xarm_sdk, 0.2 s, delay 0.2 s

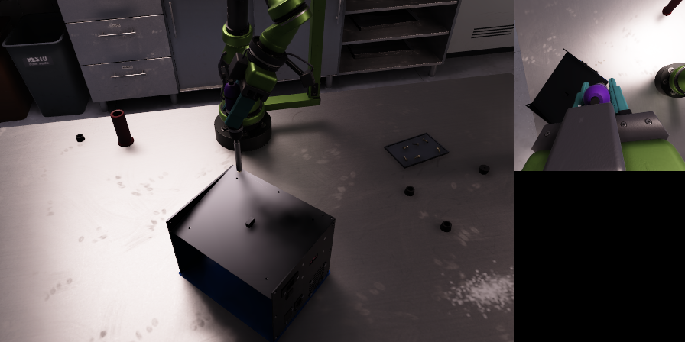R 353 -40 1092, -1 -50 -87, -100 0 1, 35. Camera 1039 -63 1587, -72 7 -69, 13 99 -4
arm.set_servo_cartesian([353.5, -39.5, 1091.8, 179.4, -29.8, -89.6])
arm.set_gripper_position(313)

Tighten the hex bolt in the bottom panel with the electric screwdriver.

arm.set_servo_cartesian([353.6, -39.5, 1086.6, 179.4, -29.8, -89.6])
arm.set_gripper_position(223)
